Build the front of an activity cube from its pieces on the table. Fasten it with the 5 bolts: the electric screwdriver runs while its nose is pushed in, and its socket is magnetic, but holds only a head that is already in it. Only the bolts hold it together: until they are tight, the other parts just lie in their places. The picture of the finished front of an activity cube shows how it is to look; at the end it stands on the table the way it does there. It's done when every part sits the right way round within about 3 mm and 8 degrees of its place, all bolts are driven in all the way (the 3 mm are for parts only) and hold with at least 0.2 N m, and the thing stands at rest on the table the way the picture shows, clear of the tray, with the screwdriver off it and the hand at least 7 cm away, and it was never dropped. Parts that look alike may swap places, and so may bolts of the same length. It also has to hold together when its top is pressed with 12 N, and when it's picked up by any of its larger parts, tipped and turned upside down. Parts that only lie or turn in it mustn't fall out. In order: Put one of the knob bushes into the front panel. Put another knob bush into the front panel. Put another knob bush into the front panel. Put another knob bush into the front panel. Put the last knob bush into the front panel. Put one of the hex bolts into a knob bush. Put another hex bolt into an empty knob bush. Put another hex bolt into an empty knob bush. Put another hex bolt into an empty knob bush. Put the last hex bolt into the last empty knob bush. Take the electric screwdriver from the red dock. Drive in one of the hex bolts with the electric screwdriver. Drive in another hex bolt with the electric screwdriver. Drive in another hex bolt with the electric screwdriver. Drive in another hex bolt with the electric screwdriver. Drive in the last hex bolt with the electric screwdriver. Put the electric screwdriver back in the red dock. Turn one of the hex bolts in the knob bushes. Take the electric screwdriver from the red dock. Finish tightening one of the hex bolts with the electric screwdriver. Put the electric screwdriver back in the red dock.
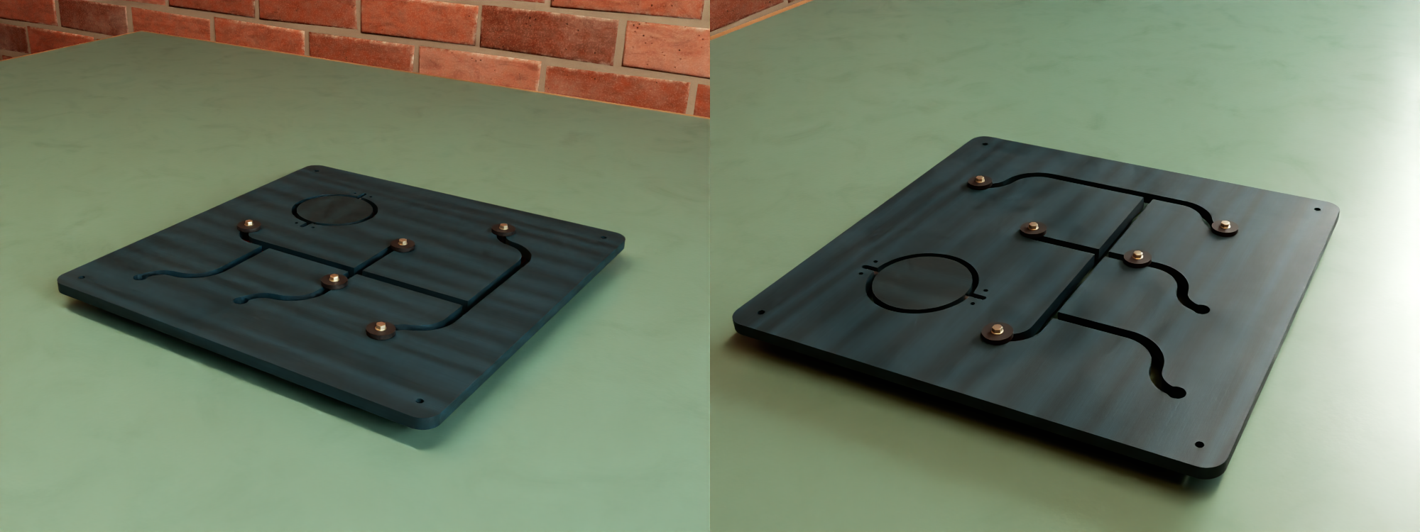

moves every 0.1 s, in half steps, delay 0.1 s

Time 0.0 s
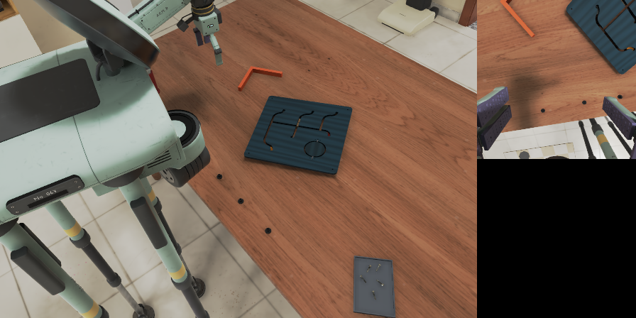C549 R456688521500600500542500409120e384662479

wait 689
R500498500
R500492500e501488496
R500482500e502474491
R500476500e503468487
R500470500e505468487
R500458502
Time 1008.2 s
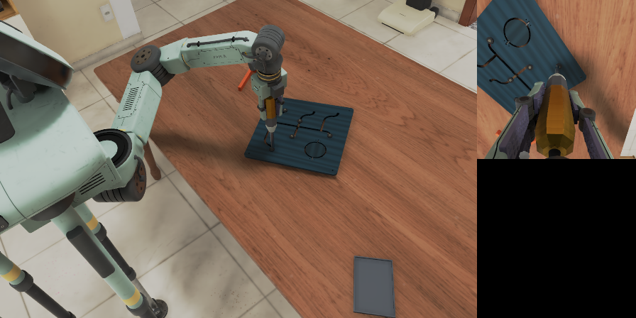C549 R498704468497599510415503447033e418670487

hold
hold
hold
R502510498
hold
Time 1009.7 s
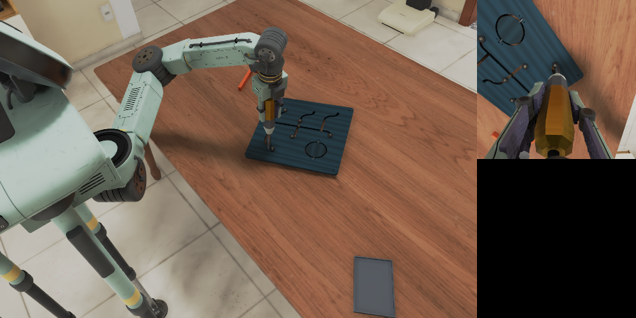C549 R497706468493599511416500446033e419671486

R506508499
hold
R503508497
hold
hold
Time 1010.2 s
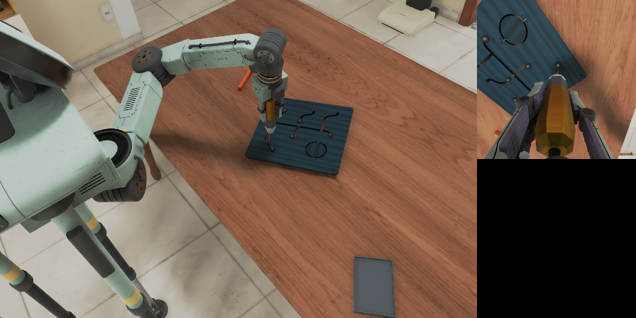C549 R498706468496599512416503447033e418671487

R498510498
R498508498
hold
R500510500
hold
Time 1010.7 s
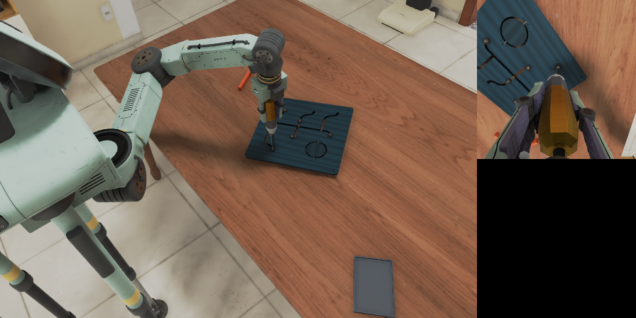C549 R498707468497599511416503447033e418672487

hold
hold
hold
hold
hold
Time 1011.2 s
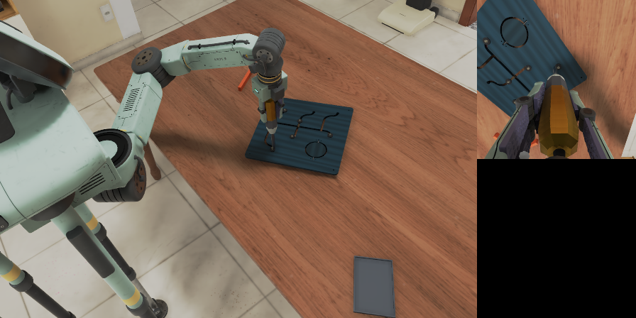C549 R498707468497599510416503446033e418672487

hold
hold
hold
Re523562503
hold
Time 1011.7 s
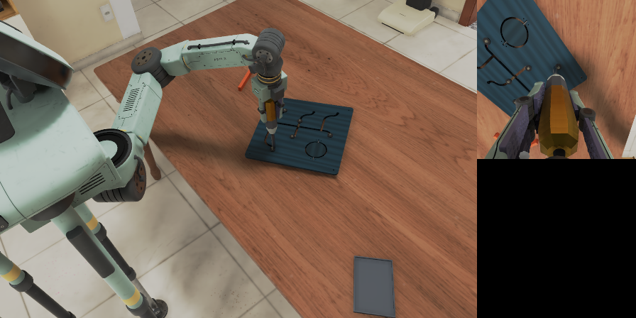C549 R498707468497599510416503446033e418672487

hold
hold
hold
hold
hold
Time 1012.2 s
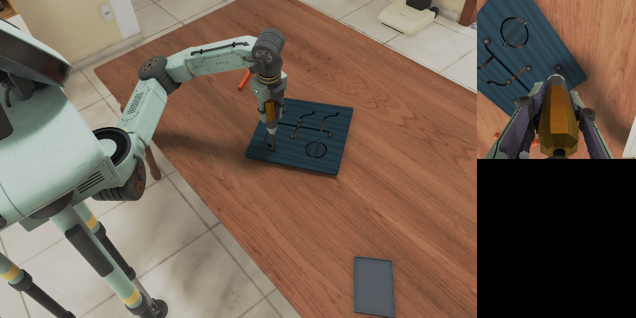C549 R498707468497599510416503446033e420679487

R498504500
hold
hold
hold
hold
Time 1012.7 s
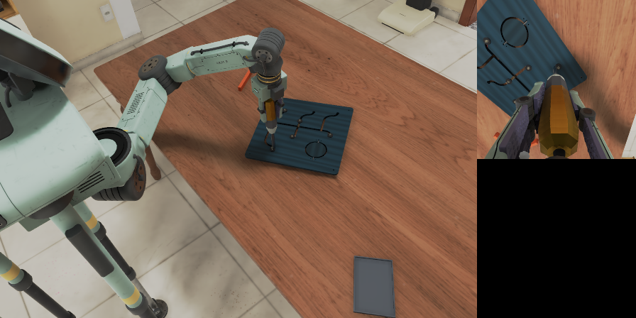C549 R498706468497599510416503446033e420679487

hold
hold
hold
hold
R500504498
